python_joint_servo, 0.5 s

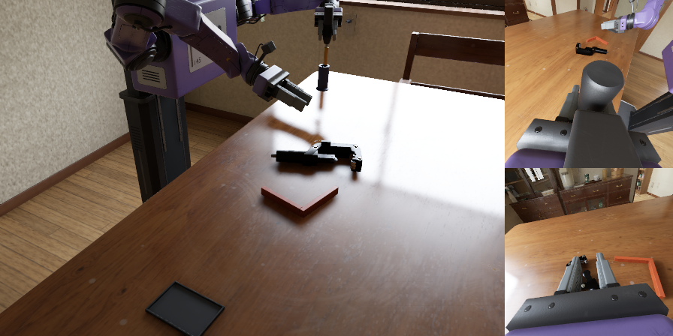R joints 133 34 45 142 -125 -90 -30, 492 -113 178, 93 3 -37, 3 -100 0, 30. L joints 114 121 76 117 -8 -93 -44, 358 380 212, 33 -84 -42, -93 -36 -1, 36. Torso joints 639. Camera 880 -1028 600, -43 73 -53, 87 50 -1
right.servo_j([2.322, 0.599, 0.786, 2.473, -2.190, -1.568, -0.524])
right.gripper.move(0.030)
left.servo_j([1.982, 2.105, 1.326, 2.045, -0.144, -1.622, -0.775])
left.gripper.move(0.036)
torso.move(0.639)

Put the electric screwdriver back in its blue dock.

right.servo_j([2.317, 0.584, 0.795, 2.459, -2.177, -1.568, -0.526])
left.servo_j([1.980, 2.139, 1.274, 2.027, -0.161, -1.625, -0.852])
left.gripper.move(0.026)
